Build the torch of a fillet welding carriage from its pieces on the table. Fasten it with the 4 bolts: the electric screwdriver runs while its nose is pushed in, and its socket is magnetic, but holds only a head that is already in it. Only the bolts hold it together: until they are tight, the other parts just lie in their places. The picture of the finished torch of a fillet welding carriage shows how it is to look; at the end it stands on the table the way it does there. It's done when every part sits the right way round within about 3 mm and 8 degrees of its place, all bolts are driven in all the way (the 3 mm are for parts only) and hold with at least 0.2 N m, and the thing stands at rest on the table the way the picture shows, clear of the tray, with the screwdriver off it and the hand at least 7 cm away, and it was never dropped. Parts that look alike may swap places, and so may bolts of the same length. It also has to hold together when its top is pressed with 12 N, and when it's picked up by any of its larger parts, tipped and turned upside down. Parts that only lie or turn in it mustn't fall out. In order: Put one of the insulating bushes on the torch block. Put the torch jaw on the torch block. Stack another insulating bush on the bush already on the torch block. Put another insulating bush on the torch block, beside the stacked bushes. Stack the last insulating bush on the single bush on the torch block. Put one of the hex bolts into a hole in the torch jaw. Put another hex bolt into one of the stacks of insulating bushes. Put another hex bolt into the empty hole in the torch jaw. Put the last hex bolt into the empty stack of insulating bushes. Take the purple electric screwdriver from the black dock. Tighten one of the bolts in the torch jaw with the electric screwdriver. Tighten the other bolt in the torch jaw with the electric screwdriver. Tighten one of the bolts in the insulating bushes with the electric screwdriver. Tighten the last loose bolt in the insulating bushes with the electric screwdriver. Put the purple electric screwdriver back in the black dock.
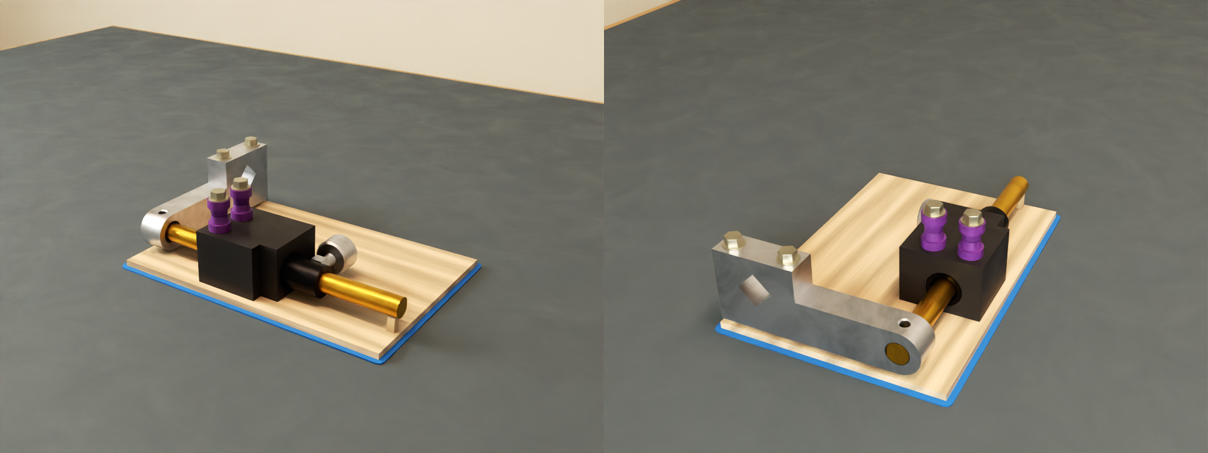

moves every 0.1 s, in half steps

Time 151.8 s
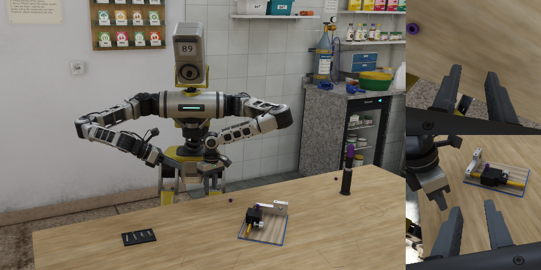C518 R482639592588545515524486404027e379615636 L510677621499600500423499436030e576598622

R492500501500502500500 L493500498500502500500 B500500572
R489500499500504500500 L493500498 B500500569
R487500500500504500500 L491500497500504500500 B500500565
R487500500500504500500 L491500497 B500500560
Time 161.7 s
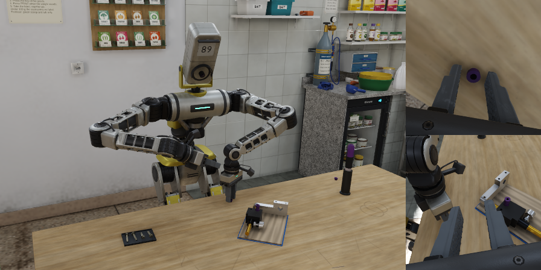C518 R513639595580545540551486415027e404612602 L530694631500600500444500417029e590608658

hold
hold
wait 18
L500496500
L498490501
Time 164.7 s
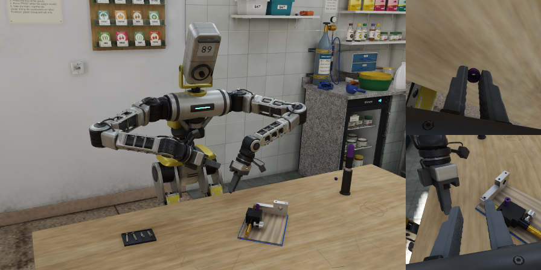C518 R513639595580545540551486415027e404613602 L530681626463591482457465417015e607609679

R511528522513504487500 L499464477478492560500
R518542530518504479500 L503462478478492562500
R523556539525502473500 L505462477478492562500
R527566544530502469500 L505462475480492561500
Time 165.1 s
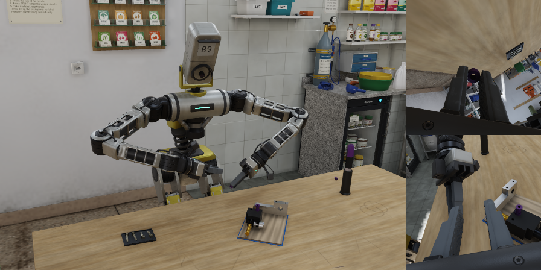C518 R517648602586527543547491412027e404622604 L531672621426556463489436424015e612621697

R531564543529504472500 L501460479480494561500
R533552537524502477500 L503460482482496561500
R531536530518500484500 L501464485484498554500
R526522523511500488500 L498472486487500542500
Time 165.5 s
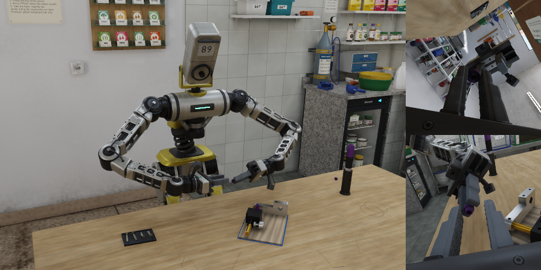C518 R524660610589503545545500411027e410639609 L532664616412516455522429433015e606639706

R518510515 L492480488490500528500
R511502509 L491488490495500516500
R506500504500500500500 L494494496
R503500501 L497498499
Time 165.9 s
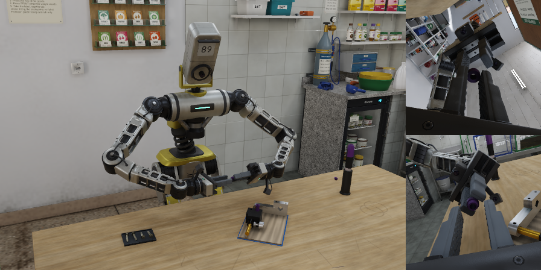C518 R527661612589500545545500411027e412642609 L531661614411501455532430436015e602645706

hold
hold
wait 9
R503500503
R506498506502500499500
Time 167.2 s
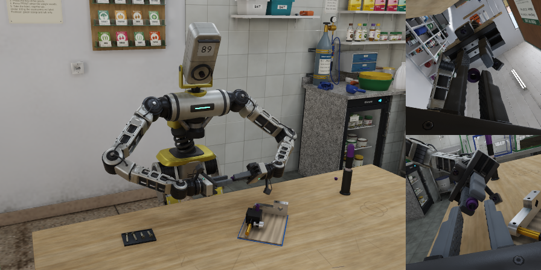C518 R527661612589500545545500411027e412642609 L531661614411501455532430436015e602645706

R509498508501500497500
R511500507
R510500505
R508500504
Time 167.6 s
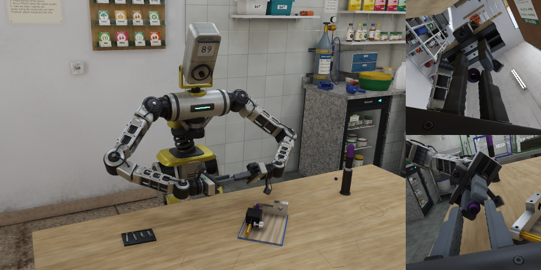C518 R529661614589498545545500411027e414643609 L531661614411501455532430436015e602645706

hold
hold
R500500500500500500473
hold
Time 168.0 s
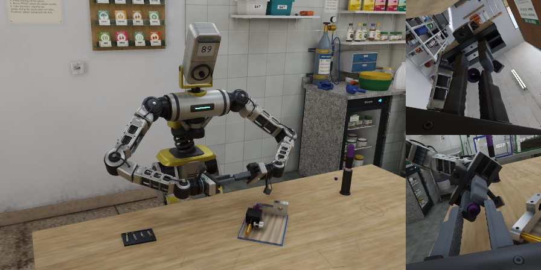C518 R530661614589498545545500411023e414643609 L531661614411501455532430436015e602645706

hold
hold
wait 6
L500500500500500500514
L500500500500500500513
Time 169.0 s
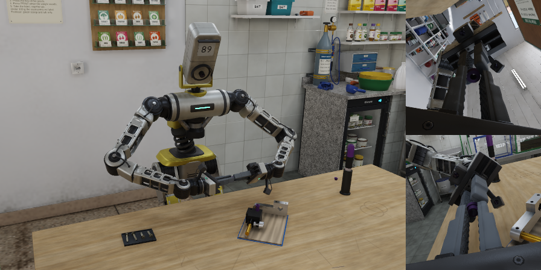C518 R530661614589498545545500411012e414643609 L531661614411501455532430436028e602645706

hold
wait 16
R498500501 L502500499
R492500496 L508500504
R489502493501500502500 L516500510
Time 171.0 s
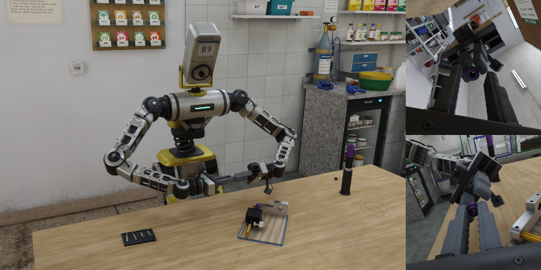C518 R529661614589498545545500411012e413643610 L531661614411501455532430436028e602645706

R490504489499500509500 L529502518501500497500
R494504487497500518500 L547504527506500492505
R503508484495500531500e503450465 L565508538510500486500
R513514481495500542500 L576512546513500481497e534442546
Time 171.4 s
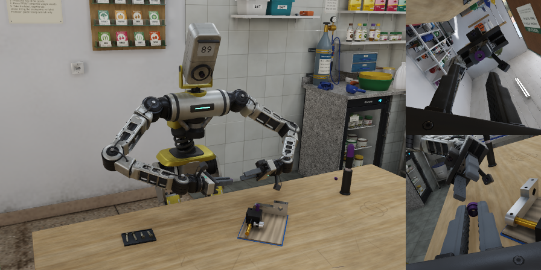C518 R529662610588515545544506411012e413637606 L543662622411510455526431432033e606639713

R525518479493504551500 L586516550515500476500
R531522479491506556500 L591516552518500473500
R531522479490508558500 L595516557520498472500
R530520475488510561500 L597514559520498472500
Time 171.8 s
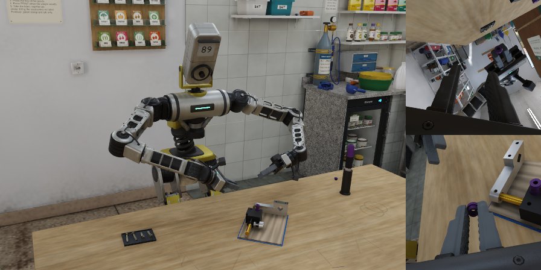C518 R535667606576552539535517408012e423618594 L564665634416534457514437423030e612625724

R527516474488512559500e599374469 L595514557520500472500
R525516473487514557500 L592516556520498472500e504450537
R525516473485516557500 L592516556520498470500
R523516474483518558500e625408520 L594516555520498470500
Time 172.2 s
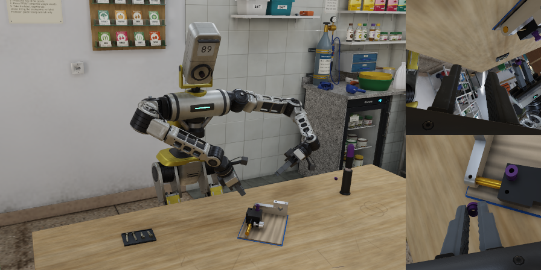C518 R541670600549583525517519403012e446595591 L584669646427557463502448415030e613614733

R525510473480518555500 L598512556518498471500
R524514475480518553500 L599514558518498473500
R522514476481518551500e609488542 L601514557518496471500
R520514479481518544500e590518536 L600514560520496470500
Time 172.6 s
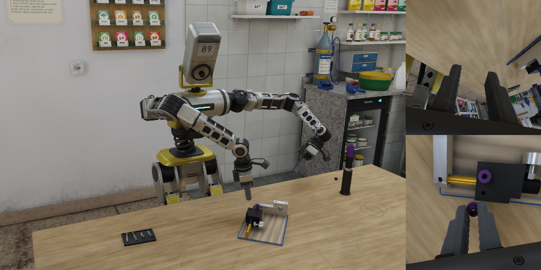C518 R546673594515599507498508400012e472584599 L606672659443576470495461408030e612608738

R514520485485514532500 L597514559520496470500
R510524491489508523500e544538519 L597514557518496471500
R504528494494504513500 L598512560518496471500
R501528497497502505500 L598512560518496471500
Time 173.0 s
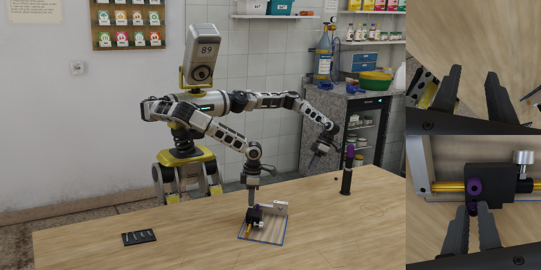C518 R547679592500600500492500400012e483592603 L628674672462590481491475404030e611606741

R502520499 L598510560517496469500
R501514502 L598510560517496469500
R500506500 L598510560517496469500
L595512559517496469500
